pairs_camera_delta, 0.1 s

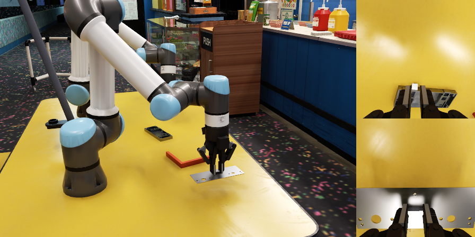R 127 157 1164, 4 94 33, 94 -15 31, 19. L -49 -72 1775, 0 100 3, 72 2 -69, 11. Camera 618, -3 -95 -32

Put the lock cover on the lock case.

R: position x=-21 y=-20 z=+44 rotation rx=+0.1 ry=+6.5 rz=+2.7 grip=-19 | L: position x=+4 y=-18 z=+44 rotation rx=-5.4 ry=-4.8 rz=+0.7
